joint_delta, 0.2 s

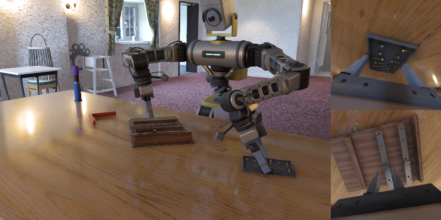R joints 86 21 -85 75 96 -92 -84, 494 -66 848, -13 12 -98, 67 74 0, 29. L joints 78 42 -89 67 65 -103 139, 504 397 779, -19 46 -87, -92 -39 0, 96. Torso joints 308. Base. Camera 1312 636 1151, -77 -59 -26, -61 79 0

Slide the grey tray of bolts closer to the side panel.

R500501500502500500501500 L499501502504501496506490
